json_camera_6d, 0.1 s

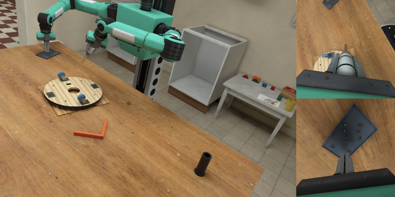R -697 -336 1631, -15 86 49, 85 -14 51, 2. L -327 -272 1335, -56 46 69, 83 23 51, 35. Base. Camera 752, 19 -83 -52
{"right": {"position": [-0.697, -0.336, 1.631], "rotation": [-0.506, -0.487, 0.712, 0.850, -0.140, 0.508], "gripper": 0.002}, "left": {"position": [-0.327, -0.272, 1.335], "rotation": [-0.075, -0.854, 0.514, 0.828, 0.234, 0.509], "gripper": 0.035}, "base": [0.000, 0.000, 0.000]}

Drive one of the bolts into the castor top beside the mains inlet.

{"right": {"position": [-0.656, -0.320, 1.601], "rotation": [-0.555, -0.396, 0.731, 0.829, -0.195, 0.524], "gripper": 0.000}, "left": {"position": [-0.327, -0.272, 1.336], "rotation": [-0.075, -0.855, 0.514, 0.828, 0.234, 0.509], "gripper": 0.000}, "base": [0.000, 0.000, 0.000]}
